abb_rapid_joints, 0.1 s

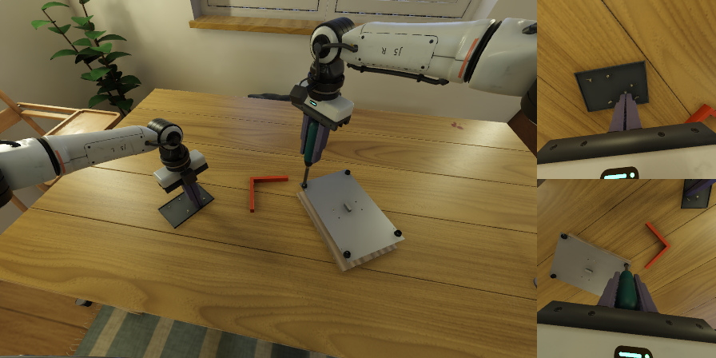R joints 101 13 -109 62 -73 80 -84, 574 -91 960, 0 0 -100, 77 64 1, 31. L joints 75 35 -99 68 -91 70 82, 534 242 776, -4 -5 -100, 74 -67 0, 2. Torso joints 386. Base. Camera 147 3 1352, 65 2 -76, 4 -100 0
T_ROB_R: MoveAbsJ [100.8,12.8,-109.3,61.6,-72.5,80.2,-84.3], vmax, fine, tool0;
T_ROB_R: g_MoveTo 30.8;
T_ROB_L: MoveAbsJ [75.4,34.7,-99.2,68.3,-90.8,69.8,82.1], vmax, fine, tool0;
T_ROB_L: g_MoveTo 1.6;
Set_torso [386.2];
Set_base [0.0,0.0,0.0];

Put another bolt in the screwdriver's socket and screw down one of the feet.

T_ROB_R: MoveAbsJ [100.8,12.8,-109.2,61.5,-72.4,80.3,-84.4], vmax, fine, tool0;
T_ROB_R: g_MoveTo 0.5;
T_ROB_L: MoveAbsJ [75.2,34.6,-99.2,67.9,-90.6,69.8,81.9], vmax, fine, tool0;
T_ROB_L: g_MoveTo 0.1;
